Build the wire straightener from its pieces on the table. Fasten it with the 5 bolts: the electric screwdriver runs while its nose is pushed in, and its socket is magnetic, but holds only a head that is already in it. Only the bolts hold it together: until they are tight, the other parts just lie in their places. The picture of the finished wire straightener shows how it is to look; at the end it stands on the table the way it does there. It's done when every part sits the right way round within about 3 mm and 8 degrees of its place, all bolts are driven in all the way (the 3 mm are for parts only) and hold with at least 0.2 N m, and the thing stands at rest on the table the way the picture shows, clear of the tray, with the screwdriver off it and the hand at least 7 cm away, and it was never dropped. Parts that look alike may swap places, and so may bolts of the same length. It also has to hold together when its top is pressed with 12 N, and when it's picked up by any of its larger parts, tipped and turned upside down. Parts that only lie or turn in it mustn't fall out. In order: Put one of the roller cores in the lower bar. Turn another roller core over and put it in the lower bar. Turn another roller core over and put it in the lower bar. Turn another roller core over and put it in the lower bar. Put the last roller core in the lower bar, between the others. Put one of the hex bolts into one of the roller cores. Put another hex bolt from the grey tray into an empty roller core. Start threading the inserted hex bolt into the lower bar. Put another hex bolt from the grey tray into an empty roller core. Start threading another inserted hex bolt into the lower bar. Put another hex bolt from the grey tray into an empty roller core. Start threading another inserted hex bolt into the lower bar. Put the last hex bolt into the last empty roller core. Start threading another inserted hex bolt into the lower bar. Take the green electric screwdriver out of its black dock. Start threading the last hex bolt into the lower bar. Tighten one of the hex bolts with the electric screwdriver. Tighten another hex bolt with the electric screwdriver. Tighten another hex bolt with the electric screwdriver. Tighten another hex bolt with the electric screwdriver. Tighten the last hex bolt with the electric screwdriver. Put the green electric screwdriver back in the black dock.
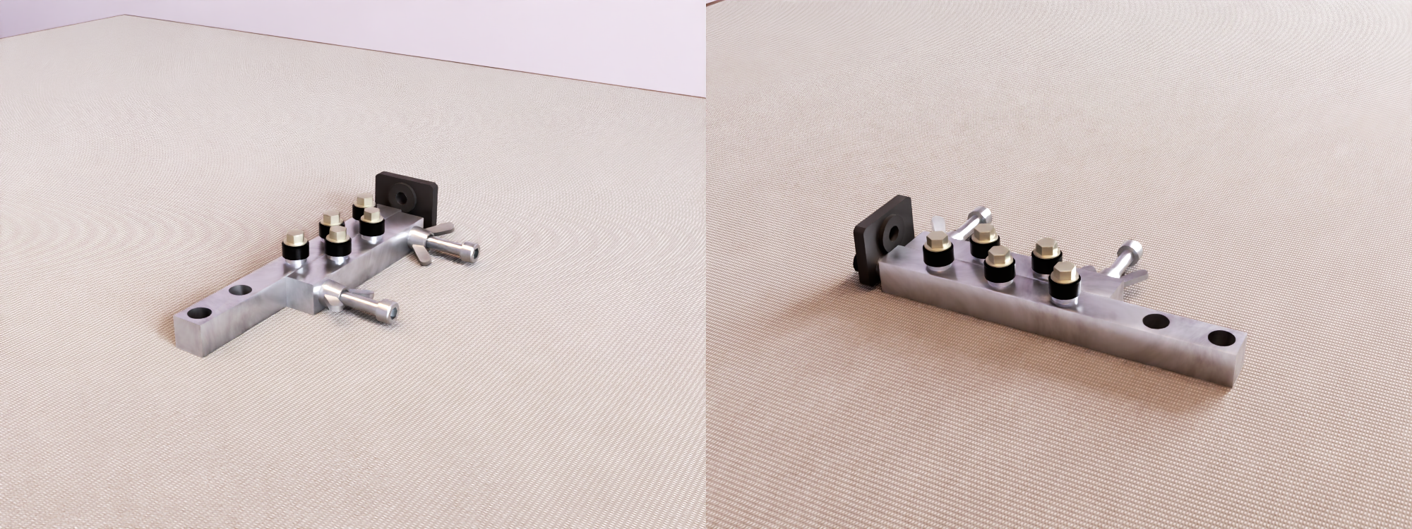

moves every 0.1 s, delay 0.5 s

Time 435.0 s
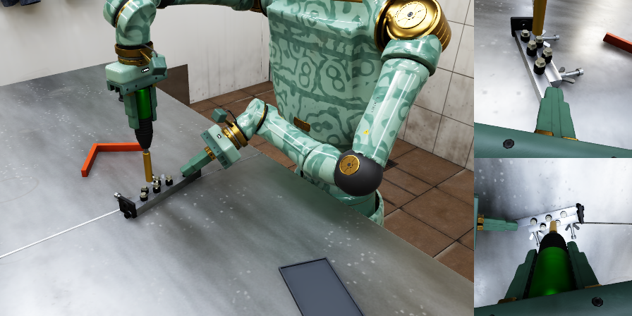C531 R454606465500600500439500421036e453553538 L468646482419549467462500592000e558621444

hold
hold
hold
hold
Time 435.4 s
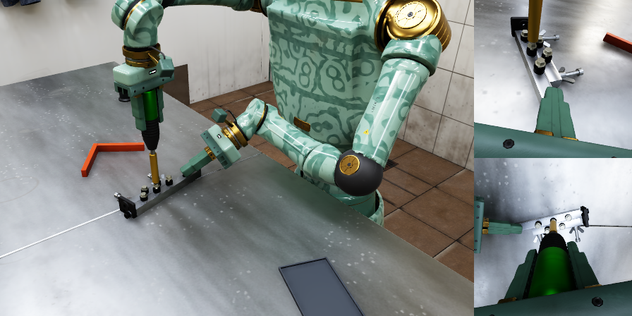C531 R456607465500600500439500421036e453554538 L468646482419549467462500592000e558621444

hold
hold
hold
hold
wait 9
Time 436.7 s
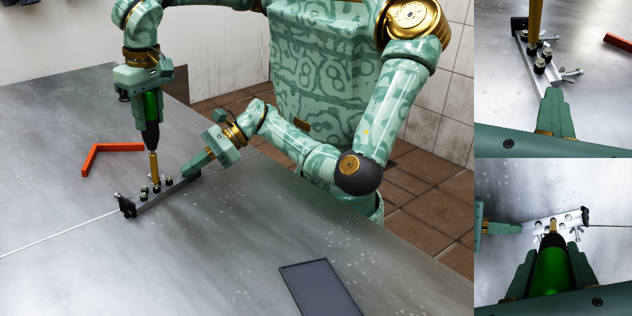C531 R456607465500600500439500421036e453554538 L468646482419549467462500592000e558621444

hold
hold
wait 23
R500499500
R500501500
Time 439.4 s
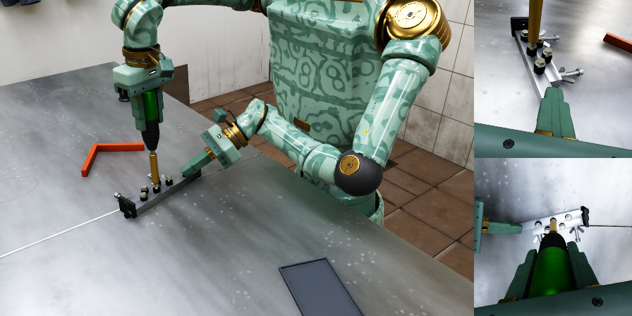C531 R456607465500600500439500421036e453554538 L468646482419549467462500592000e558621444

R500503499
R500505499
R500506500
R500507500
R500503500
R500504500
R500504500
R500504500
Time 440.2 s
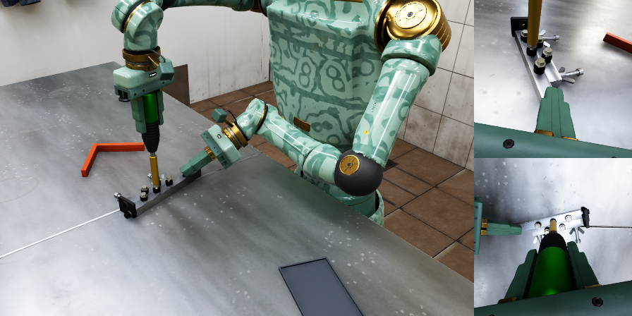C531 R456609465500600501439501421036e453556537 L468646482419549467462500592000e558621444

R500505500
hold
hold
R500505500
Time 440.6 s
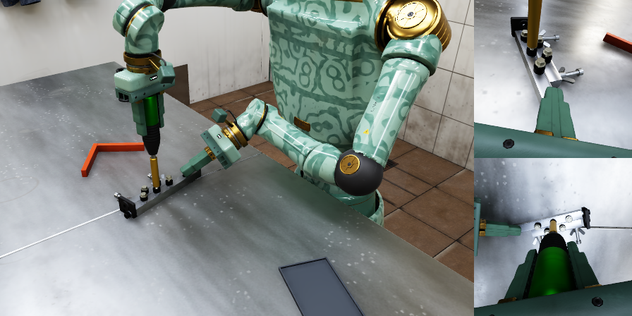C531 R456610465500600500439500421036e453556537 L468646482419548467462500592000e558621444

hold
hold
R500505500
hold
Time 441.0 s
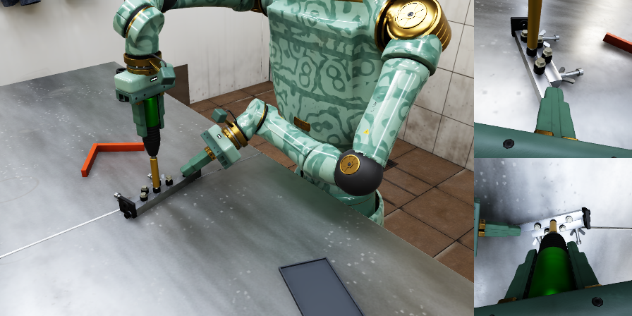C531 R456610465500600500439500421036e453556537 L468646482419548467462500592000e558621444

hold
R499505500
hold
R499505500
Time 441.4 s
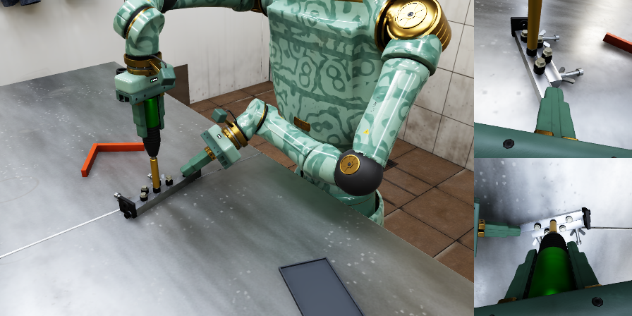C531 R456611465500600500439500421036e453557537 L468646482419548467462500592000e558621444

hold
R500505499
R500505499
R500505500
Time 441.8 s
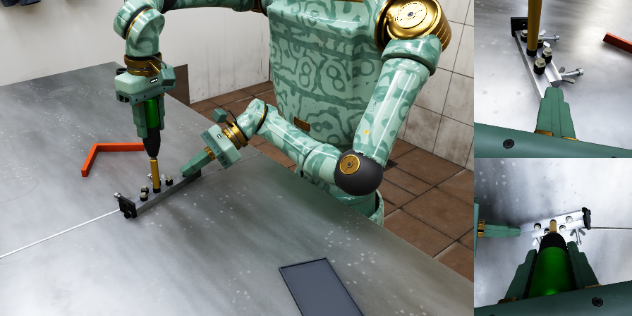C531 R456611465500600500439500421036e453557537 L468646482419548467462500592000e558621444

R500506500
hold
R500505501
hold
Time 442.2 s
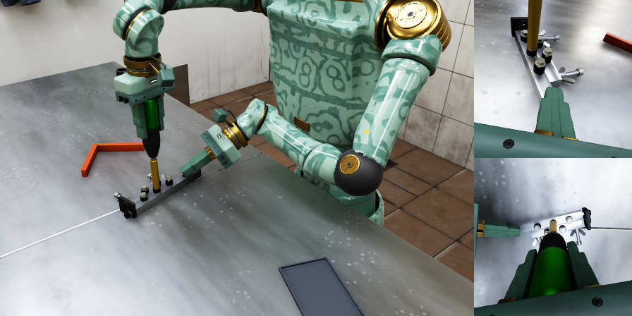C531 R456611465500600501439501421036e453557537 L468646482419548467462500592000e558621444

R499506500
hold
hold
hold
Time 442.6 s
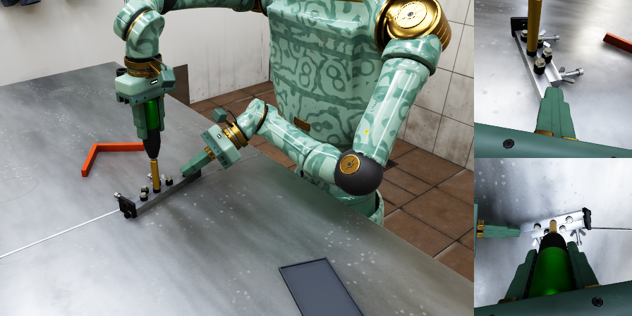C531 R456612465500600500439500421036e453557538 L468646482419548467462500592000e558621444

hold
hold
hold
hold
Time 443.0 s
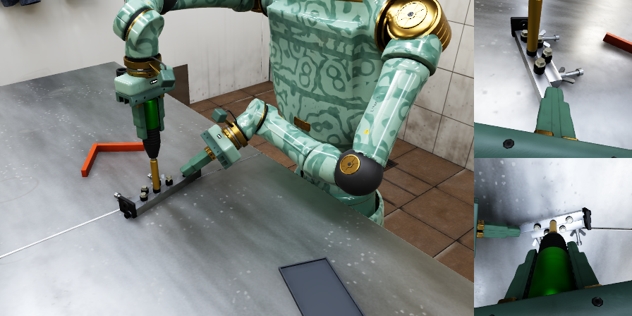C531 R456612465500600500439500421036e453557538 L468646482419548467462500592000e558621444

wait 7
Re502490498
R500503499
R501500499
R500496500
R500493500
R500490502
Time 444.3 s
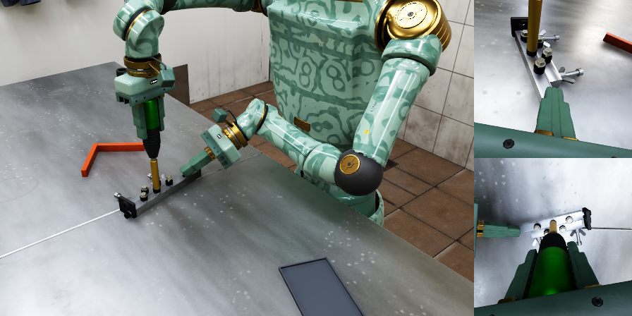C531 R456612465500600500439500421036e453555538 L468646482419548467462500592000e558621444

R500484504
R500487508
R499492511
R498497513
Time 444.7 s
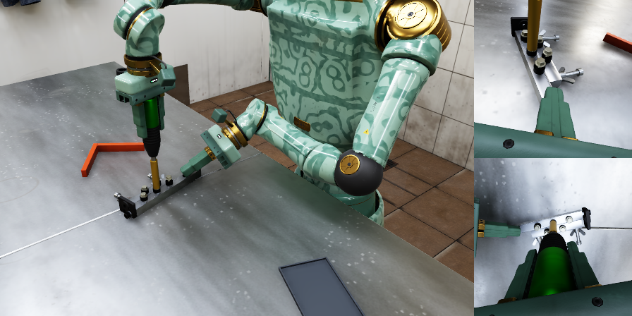C531 R456611465500600500439500421036e454553538 L468646482419549467462500592000e558621444

R498501512
R498502507
R499502503
R500501501
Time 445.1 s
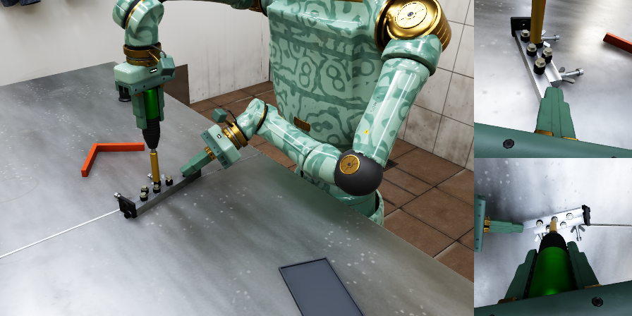C531 R456606468500600500439500421036e452550541 L468646482419549467462500592000e558621444

hold
hold
hold
hold
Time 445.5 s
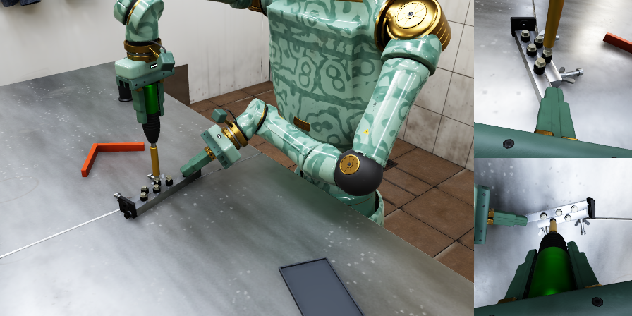C531 R455606472500600500439500421036e450550544 L468646482419549467462500592000e558621444

hold
hold
hold
hold
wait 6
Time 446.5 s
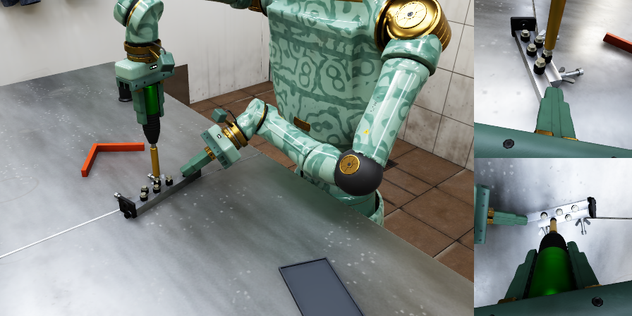C531 R455607472500600501439500421036e450550544 L468646482419549467462500592000e558621444

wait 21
R500501500
R500504500
R500505500501499500500
R500505500
R500506500
R500505500
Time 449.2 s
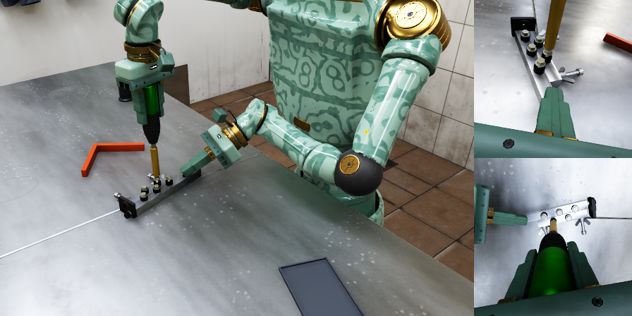C531 R455607472500600500439500421036e450551544 L468646482419549467462500592000e558621444

R500506501
hold
R499505501
hold
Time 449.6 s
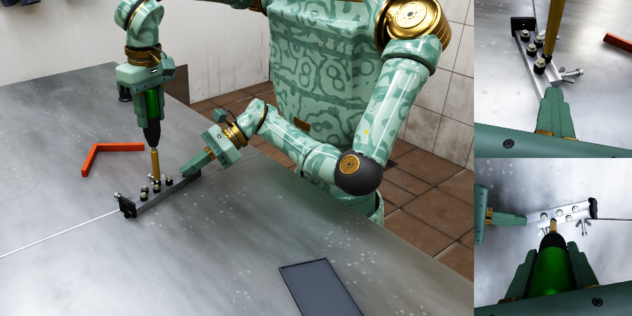C531 R455609472500600501439501420036e450552543 L468646482419549467462500592000e558621444

R499505500
R500505500
hold
R500505500
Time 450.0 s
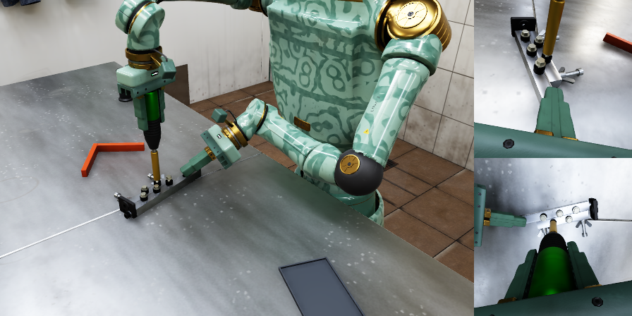C531 R455610472500600501439500420036e450552544 L468646482419548467462500592000e558621444

hold
R500505501
R500505501
R500505501
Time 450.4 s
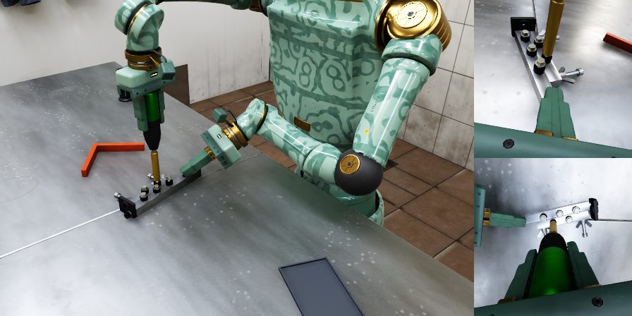C531 R455610472500600501439500420036e450553543 L468646482419548467462500592000e558621444

R499505501
R499506501
hold
R499505500
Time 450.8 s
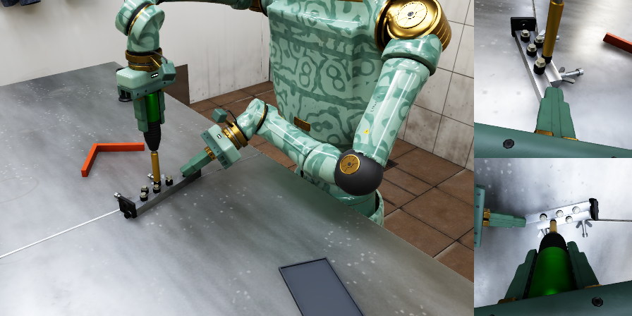C531 R455611472500600501439500420036e450553543 L468646482419548467462500592000e558621444

hold
R500505500
R500506500
hold
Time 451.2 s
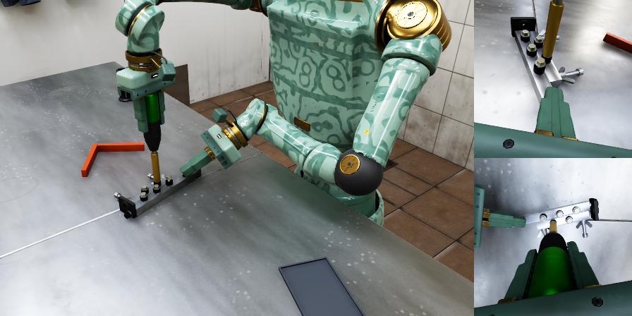C531 R455611472500600500439500420036e450553544 L468646482419548467462500592000e558621444

R500505501
hold
R500506501
R499506501
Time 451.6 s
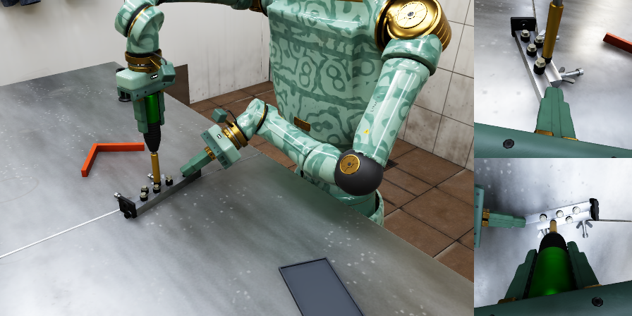C531 R455611472500600501439501420036e450553543 L468646482419548467462500592000e558621444

hold
R499506500
R500506500
hold
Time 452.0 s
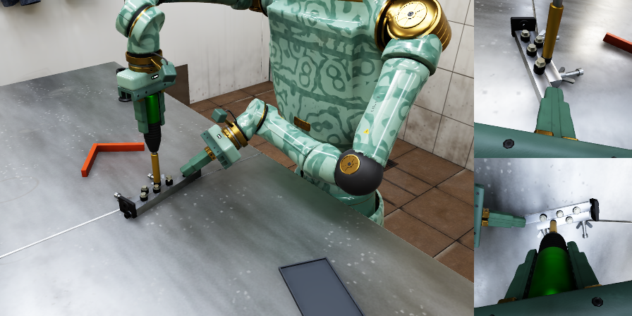C531 R455612472500600500440500420036e449553544 L468646482419548467462500592000e558621444

hold
hold
hold
hold
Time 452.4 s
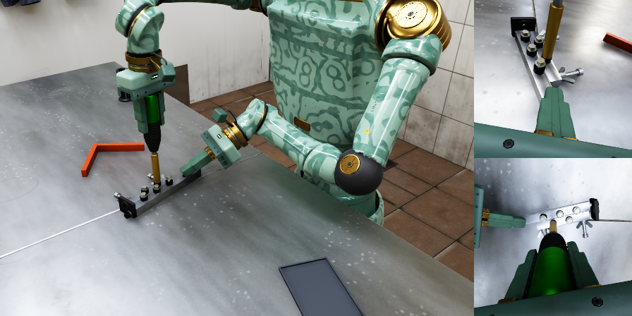C531 R455612472500600501439501420036e450553543 L468646482419548467462500592000e558621444

hold
hold
hold
hold
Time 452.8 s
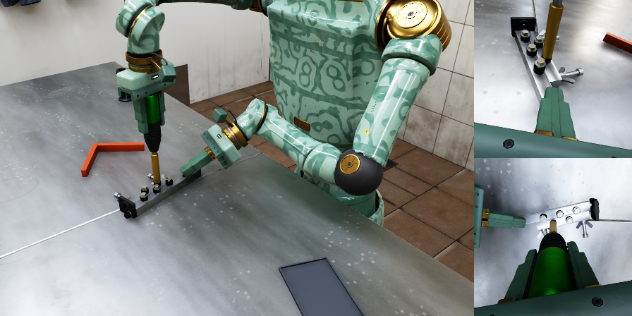C531 R455612472500600501439500420036e450553543 L468646482419548467462500592000e558621444

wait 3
R500504500e500498500
R500501500
R500497500
R500493500 L501506500
R501491501
R503485501
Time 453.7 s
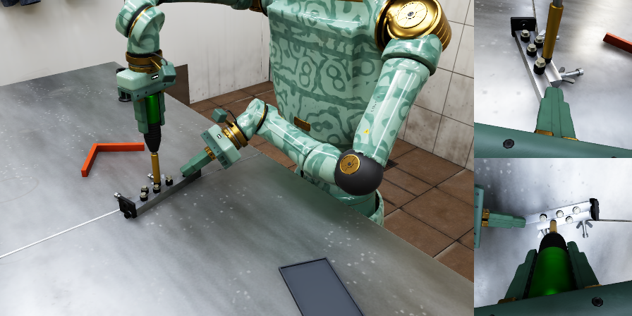C531 R455612472500600501439500421036e450553543 L468646482419548467462500592000e558622444

R508486502
R511491502
R512496502
R511499502 L501507500
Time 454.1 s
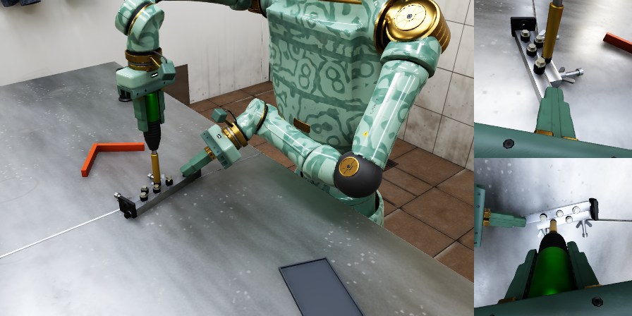C531 R455609472500600501439501420036e450551543 L468646482419549467462500592000e557622444

R508502501
R504503500
R502502500
hold
